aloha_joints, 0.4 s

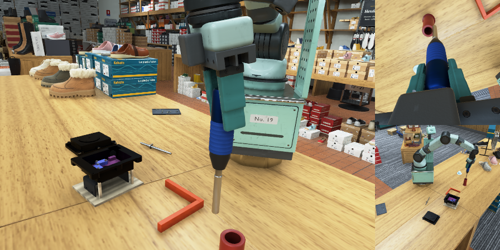R joints -70 44 13 73 1 71 51, 90 520 288, -19 -10 -98, 47 -88 0, 34. Camera 81 870 389, 17 -93 -32, -98 -19 4
[-1.219, 0.774, 0.219, 1.272, 0.015, 1.240, 0.896, 0.36]

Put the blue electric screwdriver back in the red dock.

[-1.278, 0.819, 0.208, 1.310, 0.030, 1.139, 1.002, 0.25]
